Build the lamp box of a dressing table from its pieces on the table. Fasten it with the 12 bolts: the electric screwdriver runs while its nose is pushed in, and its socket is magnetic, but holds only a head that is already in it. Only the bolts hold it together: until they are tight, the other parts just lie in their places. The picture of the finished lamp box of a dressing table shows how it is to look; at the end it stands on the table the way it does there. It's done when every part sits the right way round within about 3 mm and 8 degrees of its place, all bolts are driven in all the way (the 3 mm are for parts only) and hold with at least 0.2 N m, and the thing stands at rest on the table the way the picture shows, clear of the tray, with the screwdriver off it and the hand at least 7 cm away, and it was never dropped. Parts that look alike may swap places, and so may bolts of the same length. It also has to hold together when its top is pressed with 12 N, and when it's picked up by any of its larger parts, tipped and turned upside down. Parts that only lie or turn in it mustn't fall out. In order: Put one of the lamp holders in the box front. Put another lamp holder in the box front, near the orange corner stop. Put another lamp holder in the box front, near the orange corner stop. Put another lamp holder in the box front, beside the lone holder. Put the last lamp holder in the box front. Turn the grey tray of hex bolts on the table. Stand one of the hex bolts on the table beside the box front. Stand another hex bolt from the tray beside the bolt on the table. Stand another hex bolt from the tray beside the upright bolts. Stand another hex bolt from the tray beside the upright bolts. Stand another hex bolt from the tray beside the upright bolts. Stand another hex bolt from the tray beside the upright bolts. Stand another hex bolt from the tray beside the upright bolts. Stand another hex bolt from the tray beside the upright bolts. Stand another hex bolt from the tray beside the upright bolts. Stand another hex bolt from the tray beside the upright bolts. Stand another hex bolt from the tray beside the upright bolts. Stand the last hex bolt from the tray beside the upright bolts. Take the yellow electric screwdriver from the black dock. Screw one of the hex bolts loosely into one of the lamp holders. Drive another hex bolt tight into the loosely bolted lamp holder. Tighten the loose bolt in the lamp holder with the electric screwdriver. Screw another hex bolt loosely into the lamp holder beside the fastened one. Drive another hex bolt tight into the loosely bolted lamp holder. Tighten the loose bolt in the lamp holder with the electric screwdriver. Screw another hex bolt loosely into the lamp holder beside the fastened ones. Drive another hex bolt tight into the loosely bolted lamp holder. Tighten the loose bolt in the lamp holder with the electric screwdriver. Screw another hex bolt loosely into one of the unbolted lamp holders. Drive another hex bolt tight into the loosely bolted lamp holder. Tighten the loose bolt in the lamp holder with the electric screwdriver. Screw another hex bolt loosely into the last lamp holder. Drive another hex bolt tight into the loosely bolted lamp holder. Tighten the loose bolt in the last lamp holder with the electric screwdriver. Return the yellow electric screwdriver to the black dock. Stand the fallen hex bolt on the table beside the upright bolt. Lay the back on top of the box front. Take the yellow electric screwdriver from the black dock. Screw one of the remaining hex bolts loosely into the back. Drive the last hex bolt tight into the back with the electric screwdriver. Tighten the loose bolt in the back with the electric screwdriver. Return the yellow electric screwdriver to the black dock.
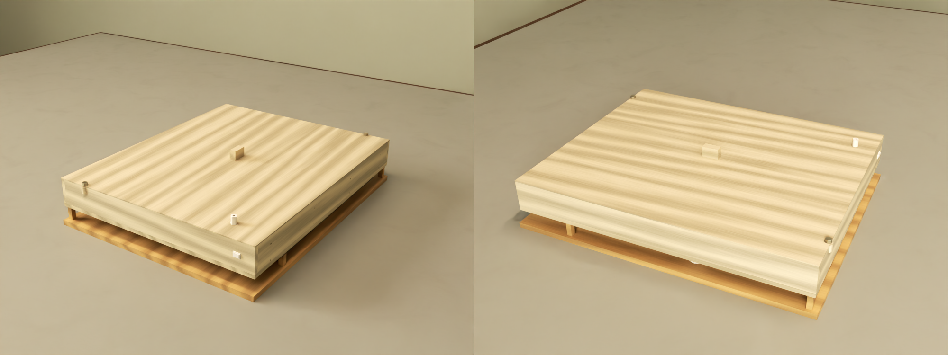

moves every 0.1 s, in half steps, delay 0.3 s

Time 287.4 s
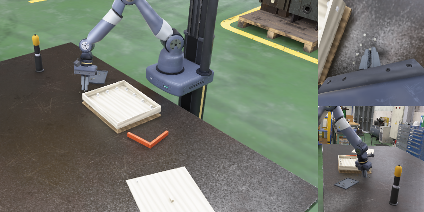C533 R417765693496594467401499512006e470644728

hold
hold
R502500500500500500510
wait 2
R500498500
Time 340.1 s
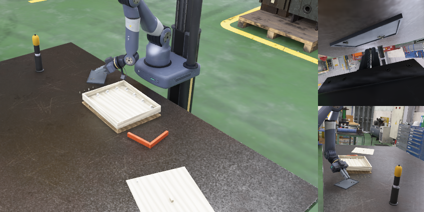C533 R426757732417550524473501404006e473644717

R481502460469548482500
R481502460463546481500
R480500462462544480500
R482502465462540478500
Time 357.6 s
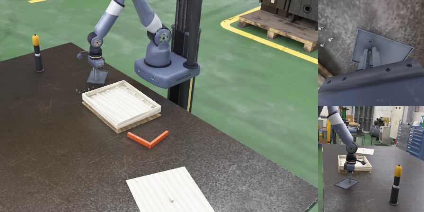C533 R428766726500600500445500584011e467634744

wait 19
R502498500
R501494502
R501488502500498500504
R500482500504490499500
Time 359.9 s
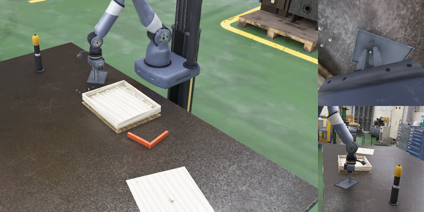C533 R428766726500600500445500584016e467634744

R500478500511478498500
R502484500519462498500
R502490500525452498500
R502494499530448495500
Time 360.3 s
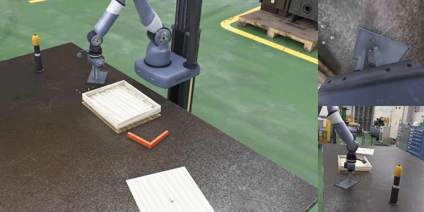C533 R428763726500600503440498580020e468633744

R502496499534446496500
R502498500534448496500
R502496500536448496500
R502496500538450497500
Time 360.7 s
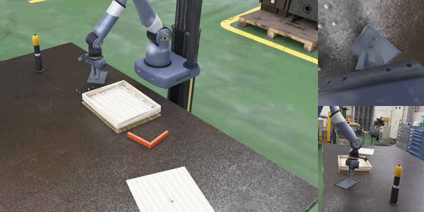C533 R428761726498597522416487552020e470634739

R502496499538450495500
R502498499540450495500
R502498500540452497500
R504496501542452496500
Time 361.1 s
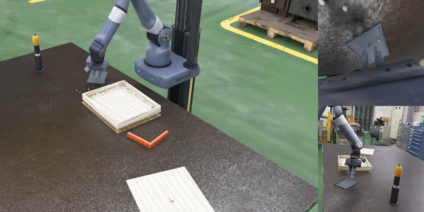C533 R429760725488588546403481511020e470637730

R504496501544454496500
R502498500542458498500
R502498500537464499500
R502498500527474498500
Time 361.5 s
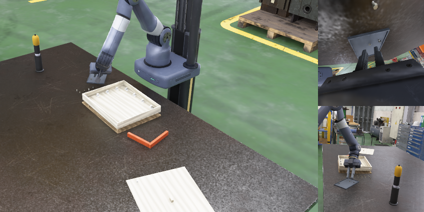C533 R429760725470571564405487470020e472642720

R501500502516484500500
hold
hold
R500500502500500500500
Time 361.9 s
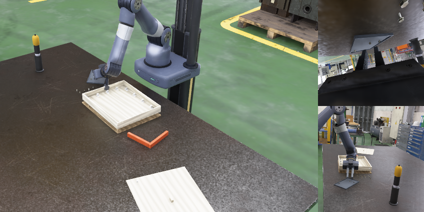C533 R429760725455555570416499446020e474648710

hold
hold
hold
hold
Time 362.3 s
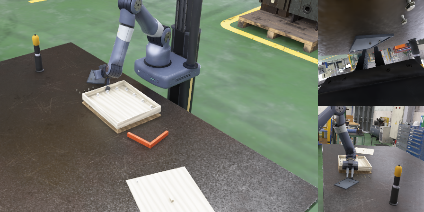C533 R429760725453554570417500445020e474649709

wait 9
R500498502500500500491
R497502503500498500500
R494506507500494500500
R492508508
R492508508
R495510505
R497512503
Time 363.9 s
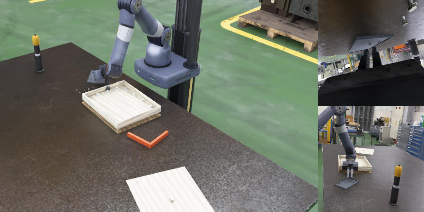C533 R429760725452553570418500443011e473650709

R500510502
R501506502
hold
R500500502
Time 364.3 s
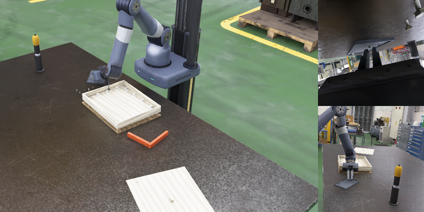C533 R427763726452553569418500443011e472652708

hold
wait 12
R501500502500500500497
hold
R500500500500500500497
